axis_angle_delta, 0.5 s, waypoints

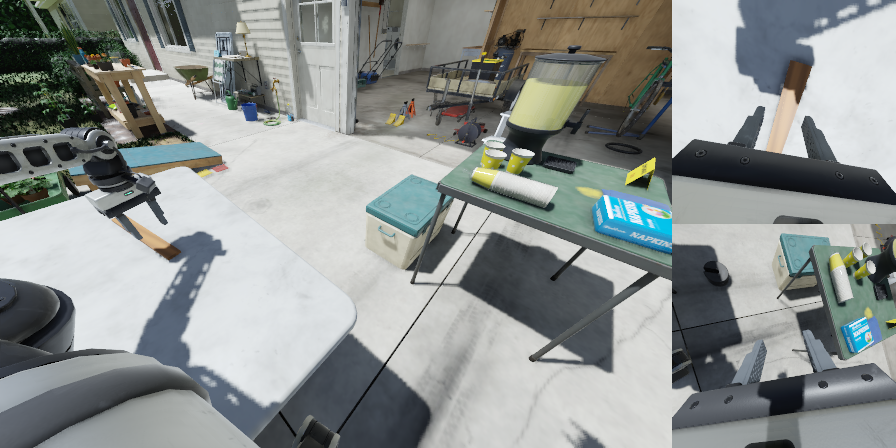R 490 -246 301, 56 26 -79, 82 -31 48, 52. L 279 655 63, 2 -2 -100, -100 2 -2, 52. Base. Head 28 40. Camera 115 40 437, 68 36 -64, 47 -88 0

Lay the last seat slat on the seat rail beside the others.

left position: -0.7 1.4 -2.9; rotation: 0.52 0.39 -0.76 2.7
base: 0.0 0.0 0.0
head: -0.1 0.0
